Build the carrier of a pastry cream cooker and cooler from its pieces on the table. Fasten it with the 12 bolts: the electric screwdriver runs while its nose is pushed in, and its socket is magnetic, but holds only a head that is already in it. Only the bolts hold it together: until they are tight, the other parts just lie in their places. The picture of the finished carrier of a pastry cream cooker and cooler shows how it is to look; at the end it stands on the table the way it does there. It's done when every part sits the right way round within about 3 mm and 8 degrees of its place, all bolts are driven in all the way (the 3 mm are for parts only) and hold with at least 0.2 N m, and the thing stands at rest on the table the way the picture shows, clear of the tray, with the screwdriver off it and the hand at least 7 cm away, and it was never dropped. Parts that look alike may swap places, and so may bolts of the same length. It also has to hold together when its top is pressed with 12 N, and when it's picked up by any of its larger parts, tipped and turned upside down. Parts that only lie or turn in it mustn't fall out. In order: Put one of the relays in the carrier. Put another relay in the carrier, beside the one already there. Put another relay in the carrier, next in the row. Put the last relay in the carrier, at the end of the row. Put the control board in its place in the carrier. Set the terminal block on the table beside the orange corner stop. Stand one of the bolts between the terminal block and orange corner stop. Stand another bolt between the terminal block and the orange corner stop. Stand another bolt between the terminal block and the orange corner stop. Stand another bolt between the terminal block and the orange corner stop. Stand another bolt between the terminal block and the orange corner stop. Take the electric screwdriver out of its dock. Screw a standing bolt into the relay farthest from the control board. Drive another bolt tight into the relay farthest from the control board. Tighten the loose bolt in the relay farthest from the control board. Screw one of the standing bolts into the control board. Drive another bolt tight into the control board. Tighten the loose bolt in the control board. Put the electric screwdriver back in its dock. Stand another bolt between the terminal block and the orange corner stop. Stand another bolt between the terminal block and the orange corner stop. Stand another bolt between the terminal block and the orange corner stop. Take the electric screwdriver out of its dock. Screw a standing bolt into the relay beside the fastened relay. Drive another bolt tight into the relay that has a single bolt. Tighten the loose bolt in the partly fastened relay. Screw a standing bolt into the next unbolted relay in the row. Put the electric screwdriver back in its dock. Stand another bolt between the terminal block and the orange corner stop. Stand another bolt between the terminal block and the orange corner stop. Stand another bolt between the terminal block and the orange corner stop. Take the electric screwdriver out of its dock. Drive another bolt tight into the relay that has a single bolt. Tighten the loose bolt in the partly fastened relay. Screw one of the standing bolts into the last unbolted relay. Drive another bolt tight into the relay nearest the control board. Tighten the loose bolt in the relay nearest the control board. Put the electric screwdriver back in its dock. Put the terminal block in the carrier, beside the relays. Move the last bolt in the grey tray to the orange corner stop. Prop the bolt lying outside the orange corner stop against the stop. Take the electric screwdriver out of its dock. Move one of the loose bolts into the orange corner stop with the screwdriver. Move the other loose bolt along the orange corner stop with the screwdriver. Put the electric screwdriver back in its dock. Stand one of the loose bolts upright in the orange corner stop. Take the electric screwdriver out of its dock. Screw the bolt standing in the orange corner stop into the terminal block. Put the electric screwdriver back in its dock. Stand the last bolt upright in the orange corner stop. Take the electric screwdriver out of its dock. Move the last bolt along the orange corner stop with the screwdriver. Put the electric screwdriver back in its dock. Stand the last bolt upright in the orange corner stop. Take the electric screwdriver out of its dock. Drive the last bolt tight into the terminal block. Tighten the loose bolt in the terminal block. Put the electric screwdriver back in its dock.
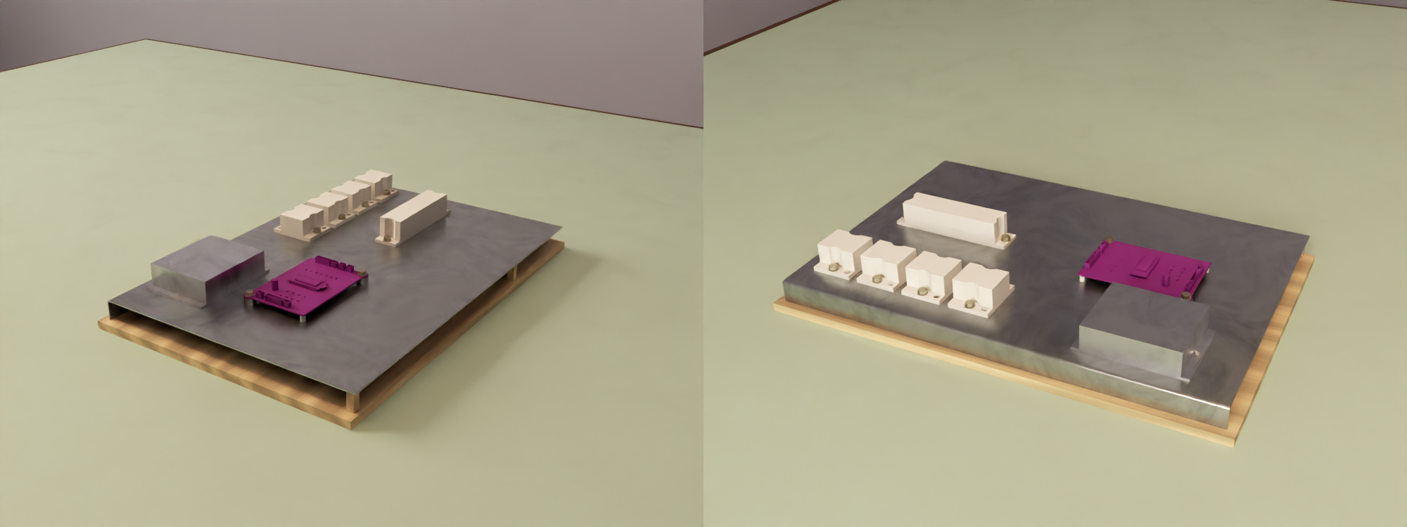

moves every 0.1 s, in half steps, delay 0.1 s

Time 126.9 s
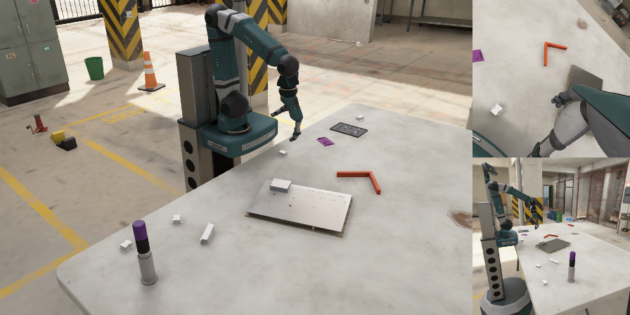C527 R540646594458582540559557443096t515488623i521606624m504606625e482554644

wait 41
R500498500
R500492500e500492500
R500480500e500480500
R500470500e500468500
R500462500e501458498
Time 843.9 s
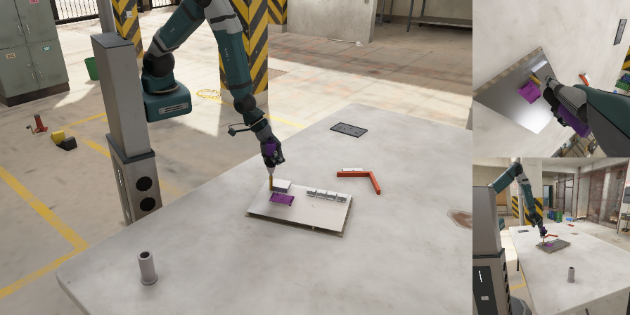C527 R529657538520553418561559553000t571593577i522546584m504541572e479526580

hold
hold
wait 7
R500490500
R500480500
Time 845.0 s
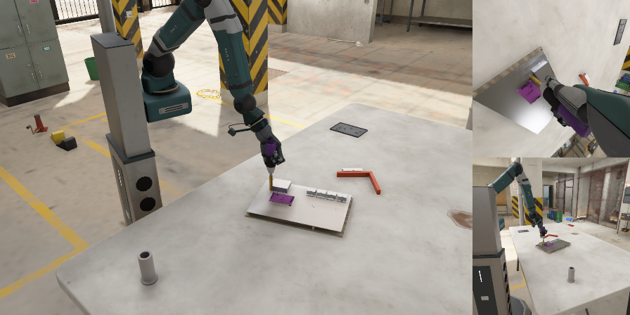C527 R529656538520553418561559553000t571593577i522546584m505541572e479526580

R504472498
R507470493
R511484486500502500500
R512502484
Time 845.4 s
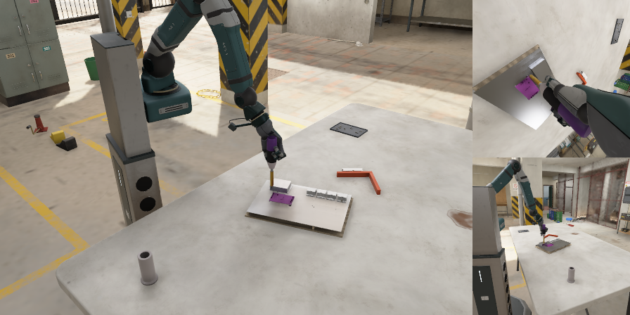C527 R530652537520553418561559553000t571593577i522546584m504541572e476523582

R509512489
R502516497
R501510503
hold
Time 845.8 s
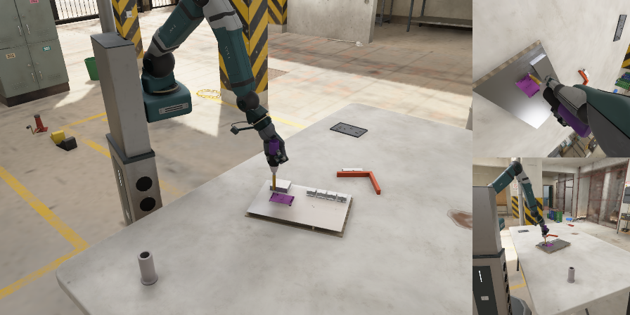C527 R532655534520553417561559552000t571593577i522546584m504541572e478526580

R501500503
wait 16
R501500503
hold
R501500503
R499502502
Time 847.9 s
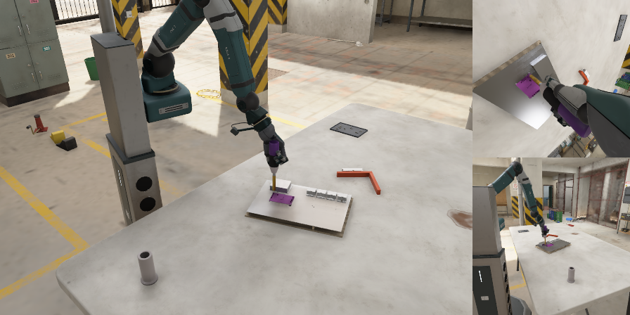C527 R532655534520553417561559552000t571593577i522546584m504541572e479526580

hold
R501500503
R501500503
hold
R502500501
hold
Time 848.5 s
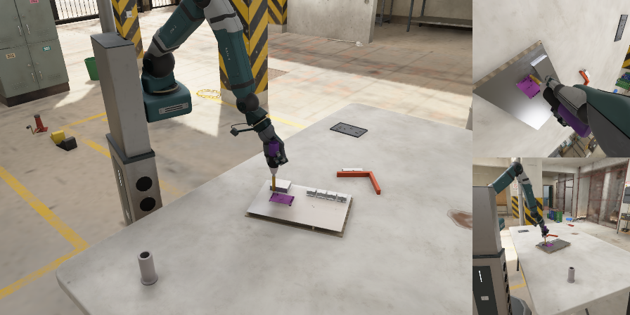C527 R531656534520553417561559552000t571593577i522546584m504541572e479526579

hold
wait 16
R501500503
R501502503
hold
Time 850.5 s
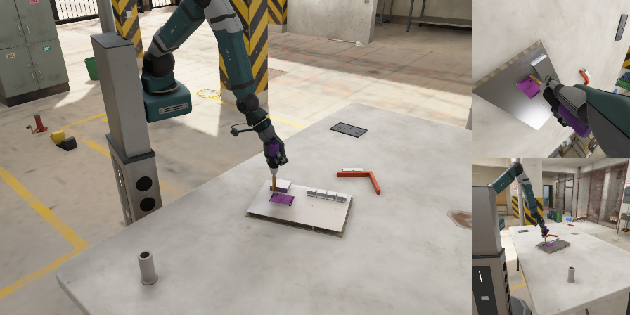C527 R531656534520553417561559552000t571593577i522546584m504541572e479527579

hold
R501498503
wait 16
R501500503
hold
R499500502
hold
hold
hold
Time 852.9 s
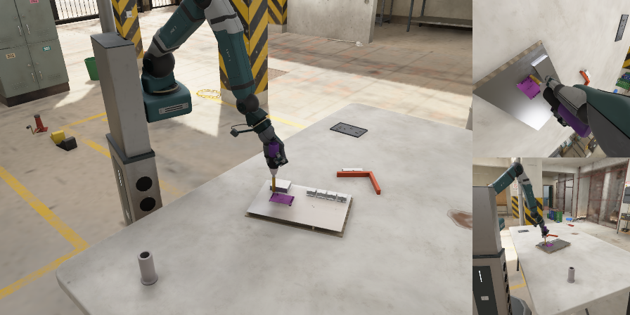C527 R531656534520553417561559552000t571593577i522546584m504541572e479527579

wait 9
R501500503
R502500504
R502500504
R501500503
hold
R499500502
R502502501
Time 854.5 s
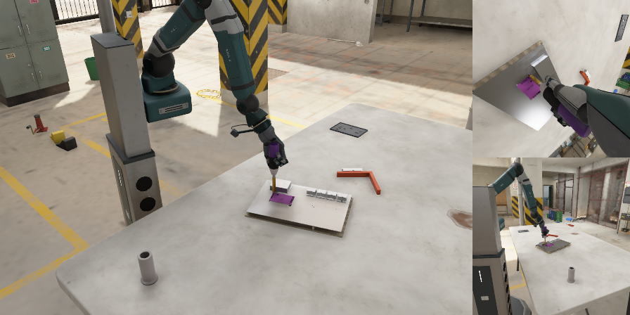C527 R531657535520553417561559552000t571593577i522546584m504541572e480527579

R502502501
R500502500
hold
R498502499
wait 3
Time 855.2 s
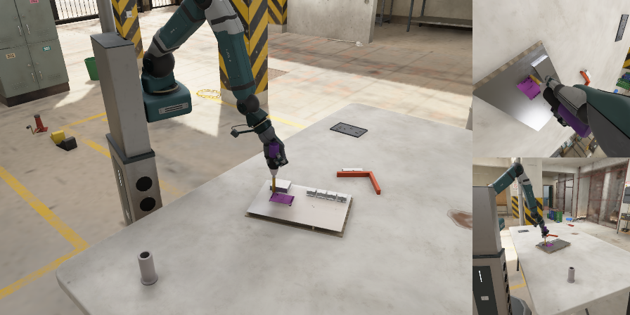C527 R531657535520553418561559553000t571593577i522546584m504541572e480527579

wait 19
R498504499
R498508499
R500510500
R498508499
R497508498
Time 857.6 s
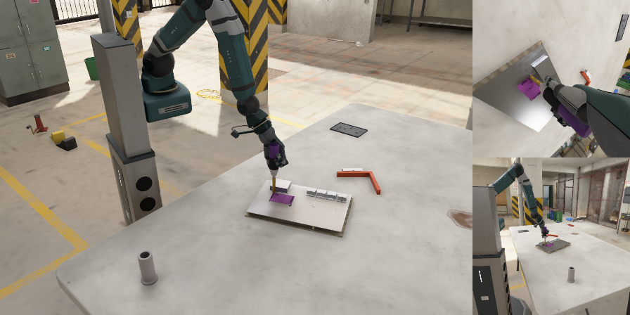C527 R532658535520553418561559553000t571593577i522546584m504541572e480528579

hold
hold
R498506496
R498508496
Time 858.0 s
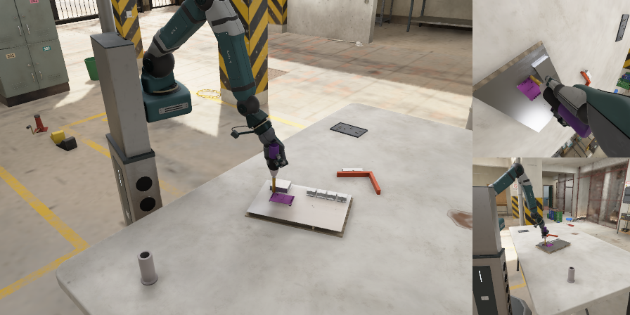C527 R532658535519553418561559553000t571593577i522546584m504541572e481528579

hold
hold
hold
hold
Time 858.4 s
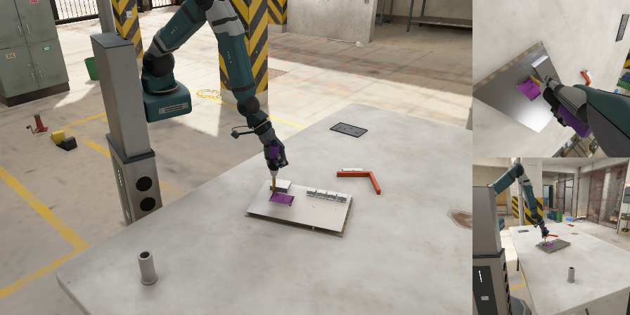C527 R532658535519554418561559553000t571593578i522546584m504541572e481528579

hold
hold
hold
hold
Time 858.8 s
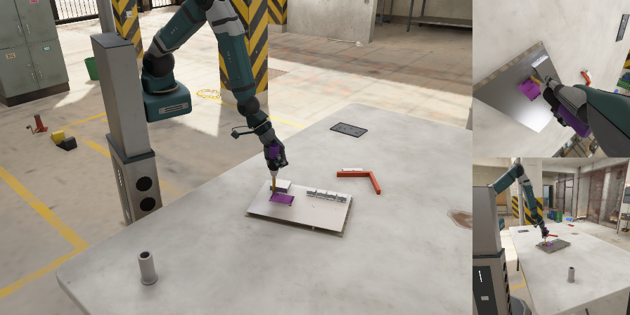C527 R532658535519554418561559553000t571593578i522546584m504541572e481528579

hold
hold
R498502499
R498498499
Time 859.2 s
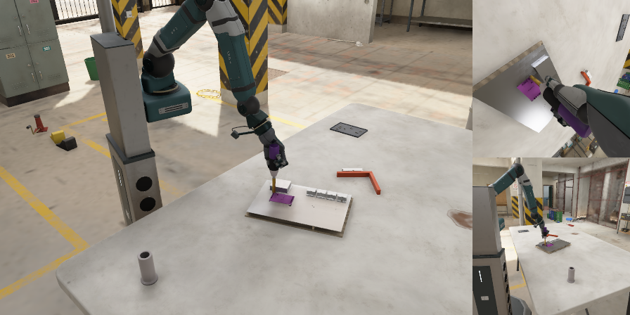C527 R532658535519554418561559553000t571593578i522546584m504541572e481528579

R498498499
R498498499i500498493m501501493
hold
hold
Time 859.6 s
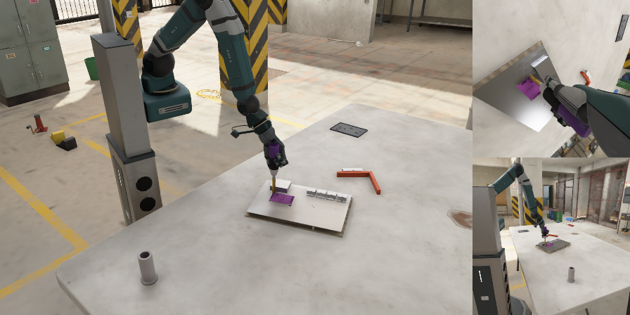C527 R532658535520553418561559553000t571593577i522546584m505541572e480528579

hold
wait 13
R499500502
R499496502
R500488500
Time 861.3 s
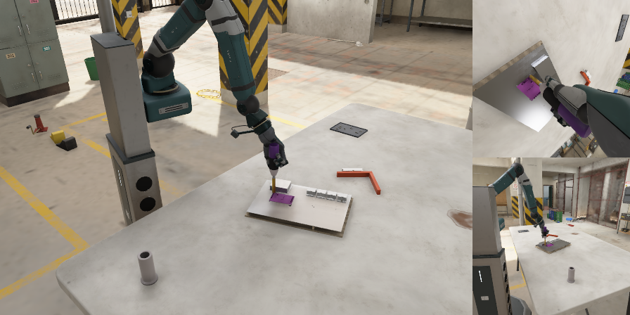C527 R531658535520553418561559553000t571593577i522546584m505540572e480528579

R500478500
R501472503
R502474501
R502480501
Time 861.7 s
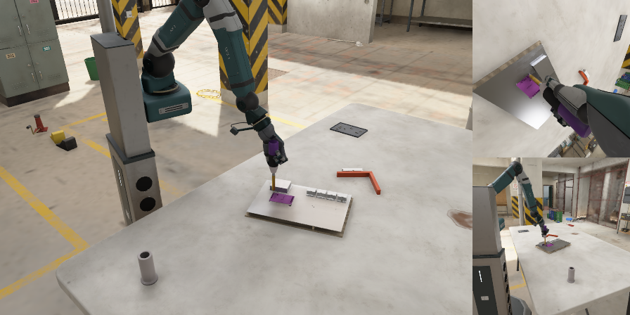C527 R531653535520553417561559553000t571593577i522546584m505540572e477524581

R502486501
R502492501
hold
hold
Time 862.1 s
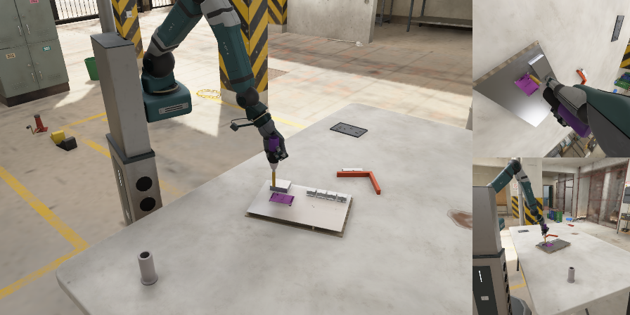C527 R532651535520553417561559553000t571593577i522546584m505540572e476523581

hold
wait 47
R501498503
R516492505503498499500
R541484509503494499500
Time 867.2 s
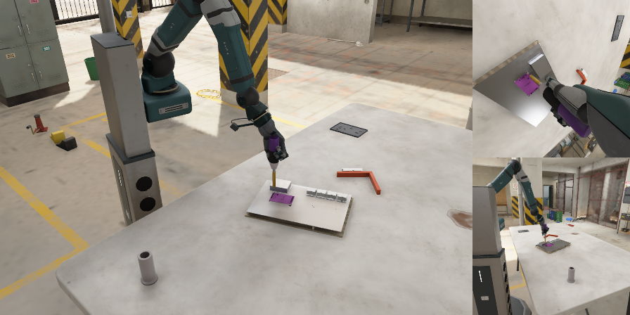C527 R532651535520553418561559553000t571593577i522546584m505540572e476523581

R567478518502490501500
R582478527502486501500
R591482535501486498500
R593490539501486498500
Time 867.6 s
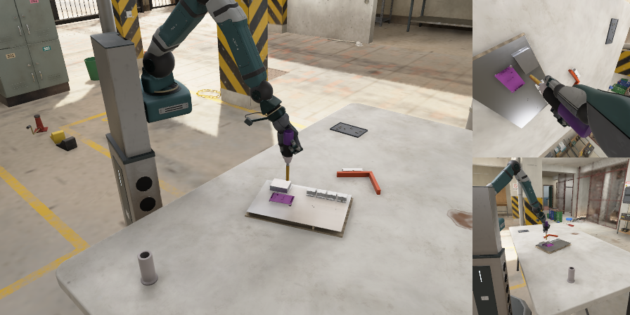C527 R547647538526553419557559557000t571593577i522546584m505540572e479524585

R595496545502484501500
R595498548502484501500
R596498550501486498500
R595498552501486498500
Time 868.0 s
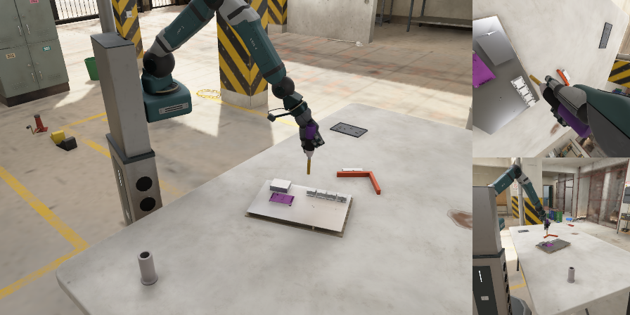C527 R570646548536553423550559564000t571593577i522546584m505540572e488530589

R594498554502486501500
R594498554502486501500
R591498554501488498500
R587498557501488498500
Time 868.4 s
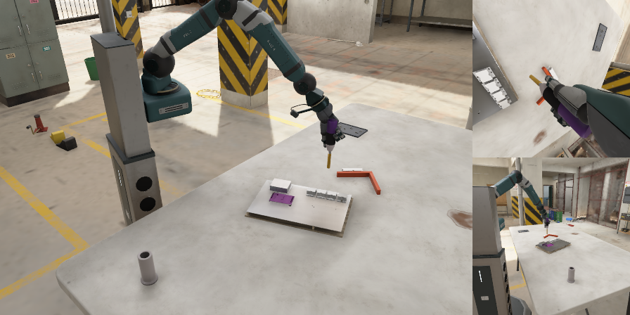C527 R588646557542554427544559568000t571593577i522546584m505540572e494536593

R583506559500488500500
R580516561500488500500
R573526560500488500500
R564532556501490498500
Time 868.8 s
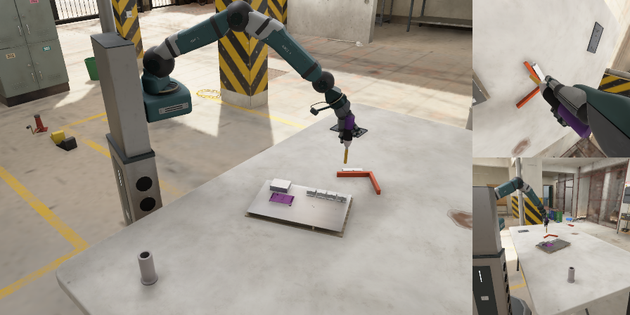C527 R608649570549554431537559572000t571593577i522546584m505540572e504551599

R545534545501492498500
R525532528
R511522516
hold
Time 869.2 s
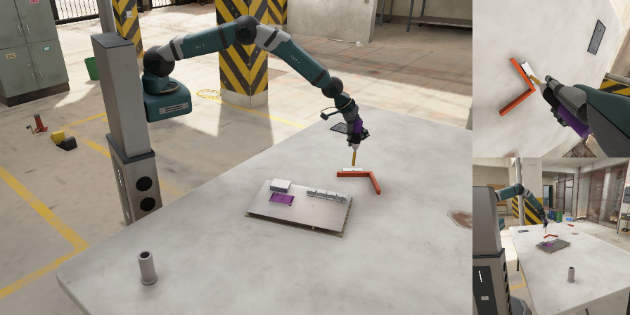C527 R615656576551554433535558573000t571593577i522546584m505540572e508560601

hold
hold
hold
hold
hold
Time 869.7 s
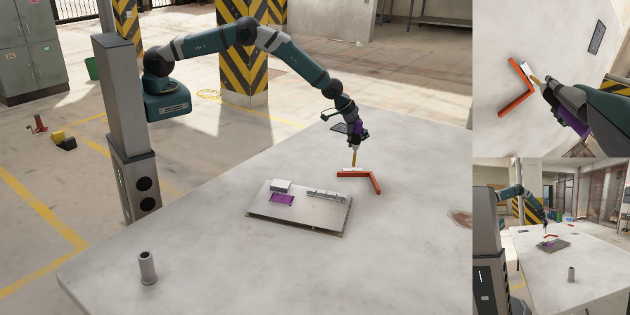C527 R615656576552553433535558573000t571593577i522546584m505540572e508560601

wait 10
R499500502
R498502499
R498504499
R498504499
R498504499
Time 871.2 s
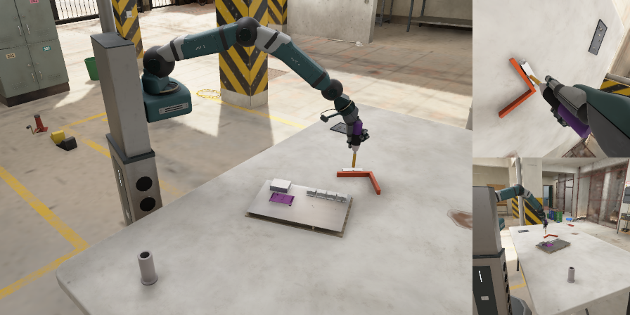C527 R615657575552553433535558573000t571593577i522546584m505540572e508560601

R497506498502500501500
R498506499
R499504502502500501500
R501504503
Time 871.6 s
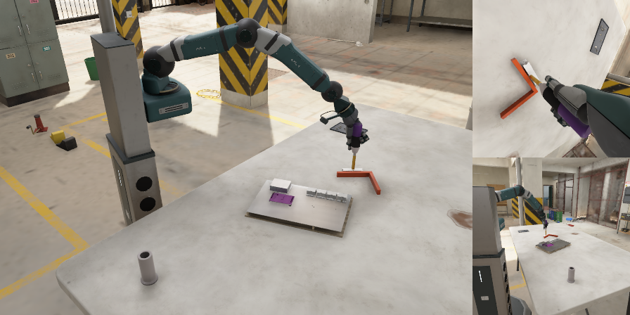C527 R615659575551553433535559573000t571593577i522546584m505540572e509562600

R498504503
R499502502
hold
hold
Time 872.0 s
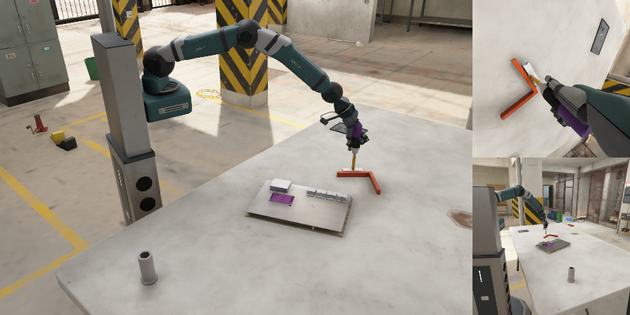C527 R615659575551554433535558573000t571593577i522546584m505540572e509562600

R501500503
hold
hold
hold
R500500500
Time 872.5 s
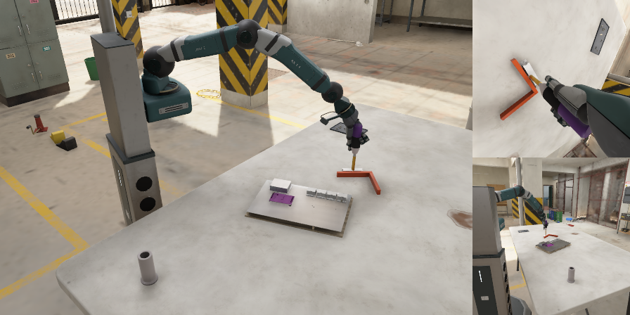C527 R615660575551554433535558573000t571593577i522545584m505540572e509562600

hold
hold
hold
hold
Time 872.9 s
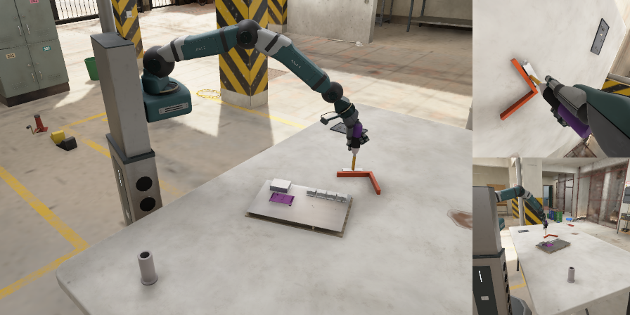C527 R615660575551554433535558573000t571593577i522545584m505540572e509562600

hold
hold
R497500501
R494500499
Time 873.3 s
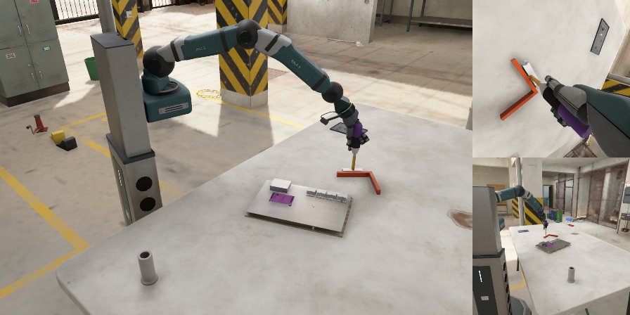C527 R615660575551554433535558573000t571593577i522545584m505540572e509562600

hold
hold
R504500498
R508500498
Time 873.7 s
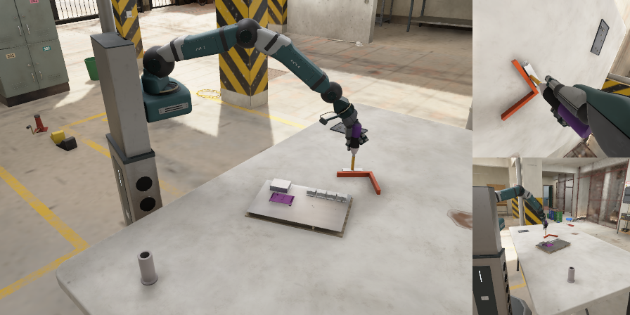C527 R614660575551554433535558573000t571593577i522545584m505540572e509562600

R508500498500500500500
R504500498
R497500498
R491500499
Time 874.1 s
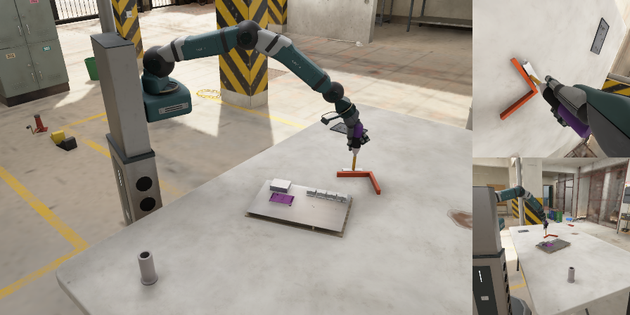C527 R615660575551554433535559573000t571593577i522545584m505540572e509563600

R492500497
hold
R504500498
R511500497
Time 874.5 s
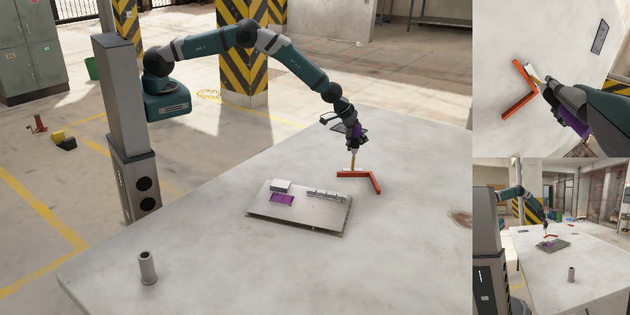C527 R614660574551554433535558573000t571593577i522545584m505540572e509562600

hold
hold
R497500498
R492500497
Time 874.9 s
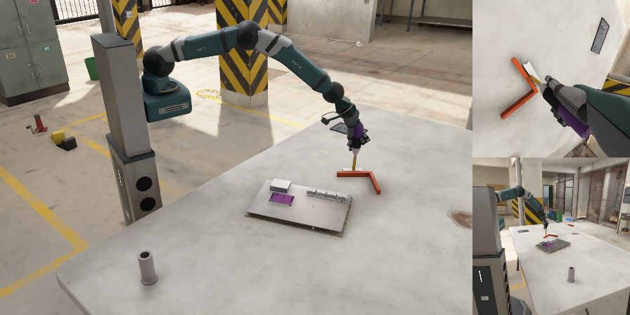C527 R615660574551554433535559573000t571593577i522545584m505540572e509563600

R492500497
hold
R503500499
R508500498
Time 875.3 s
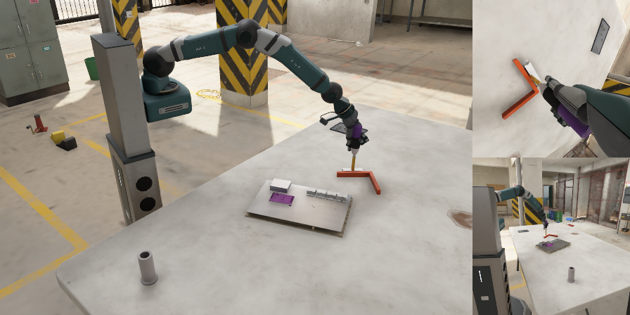C527 R614660574551554433535559573000t571593577i522545584m505540572e509562600

hold
hold
R497498498
R494498499
